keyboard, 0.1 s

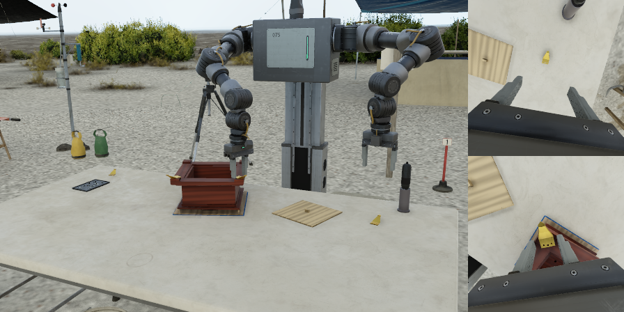R 9 530 1736, 0 100 0, -77 0 -64, 43. L 504 471 1611, 0 100 0, 79 0 -62, 90. Base. Camera 698, -1 26 97, 100 2 0

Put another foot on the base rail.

R> a4 r10 w8 e1 L> d1 f19 w1 x40
